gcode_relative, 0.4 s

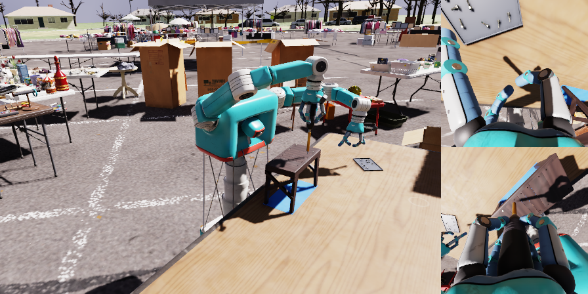R 474 -64 348, 0 -1 -100, -98 -18 0, 28, tips 0 -20 122, 20 0 123, 0 21 122, -20 0 122. L 493 338 119, -1 -17 -98, 97 -25 4, 9, tips 0 11 111, 96 0 108, 0 -12 111, -94 0 111. Base. Camera 1070 -1144 722, -67 64 -38, 70 71 -2

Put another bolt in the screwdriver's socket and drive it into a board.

T1 G91 G1 X0.6 Y-0.9 Z-4.3 A-0.5 B0.2 C0.0 S12.5
T1 M100 (ring) 0.9 0.0 0.0
T2 G91 G1 X25.1 Y50.2 Z-50.4 A7.4 B-0.2 C-6.7 S10.6
T2 M100 (ring) 1.0 0.0 1.0
